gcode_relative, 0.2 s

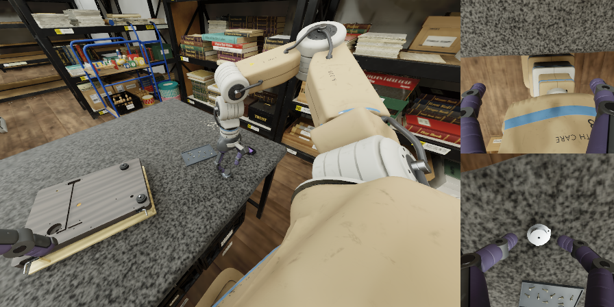R 347 -375 829, -1 0 -100, 24 97 0, 50, tips 0 -33 146, 0 33 147. L 268 91 1085, 0 0 -100, 0 -100 0, 126, tips 0 75 146, 0 -74 147. Base. Head -50 42. Camera 87 -66 1255, 48 -57 -67, -77 -64 0

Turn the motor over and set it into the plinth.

T1 G91 G1 X14.6 Y-0.2 Z-12.5 A0.0 B-0.4 C-6.3 S26.2
T1 M100 (thumb) 0.0 10.1 -3.4
T1 M100 (index) 0.0 -14.9 -4.9
T2 G91 G1 X0.8 Y0.3 Z-0.2
